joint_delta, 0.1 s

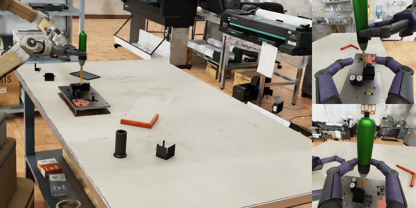R joints 34 21 -59 117 16 -48 119, 508 -23 997, 85 49 -18, 50 -87 0, 27, tips 0 -21 145, 0 22 146. L joints 56 42 -82 104 1 -3 151, 482 30 946, 49 -85 -18, -87 -50 0, 47, tips 0 32 130, 0 -31 131. Torso joints 468. Base. Camera 765 -1979 1457, 5 94 -33, 100 -2 8

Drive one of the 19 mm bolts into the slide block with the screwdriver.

R498498498500505501495485t500527488i500460478 L500500500500500500500499t500499500i500500500
